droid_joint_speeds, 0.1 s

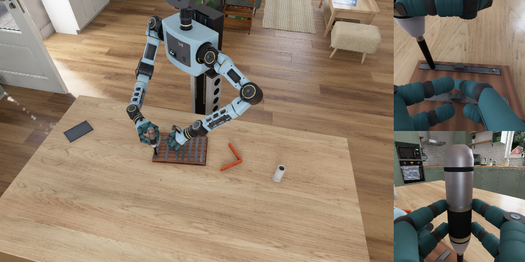R joints 39 -12 -46 48 116 -39 -8, 522 250 160, 17 99 -1, 99 -17 0, 26, tips 18 -21 130, 19 21 131, -19 21 131, -19 -21 130. L joints 36 85 -78 115 154 -6 -3, 444 255 60, 58 -58 -57, -71 -71 0, 0, tips 1 0 132, 19 -13 105, -19 -13 106, -19 13 106. Torso joints 679. Base. Camera 895 972 1166, -44 -46 -77, -72 69 -1

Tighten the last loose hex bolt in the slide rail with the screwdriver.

[-0.30, 0.06, 0.16, 0.26, 0.12, -0.09, -0.47, 0.90, 0.000, 0.000, 0.000, 0.000, 0.000, 0.000, 0.000, 0.000, 0.000, 0.000, 0.000, 0.000, 0.00, 0.01, 0.00, 0.01, 0.00, 0.01, 0.00, 1.00, 0.000, 0.000, 0.000, 0.000, 0.000, 0.000, 0.000, 0.000, 0.000, 0.000, 0.000, 0.000, 0.000, 0.000, 0.000, 0.00]
